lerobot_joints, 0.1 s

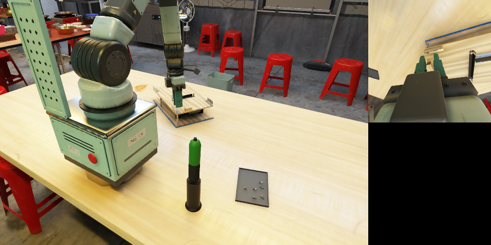R joints 0 40 4 128 -27 18 -112, 354 -32 107, -7 -10 -99, 63 76 -12, 22. Camera -430 -567 579, 72 46 -51, 54 -84 -1
{"j1.pos": -0.1, "j2.pos": 39.9, "j3.pos": 3.8, "j4.pos": 127.8, "j5.pos": -26.6, "j6.pos": 18.2, "j7.pos": -112.0, "grip.pos": 23}

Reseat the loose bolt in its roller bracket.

{"j1.pos": -0.6, "j2.pos": 39.8, "j3.pos": 3.0, "j4.pos": 128.0, "j5.pos": -22.6, "j6.pos": 17.3, "j7.pos": -106.3, "grip.pos": 23}
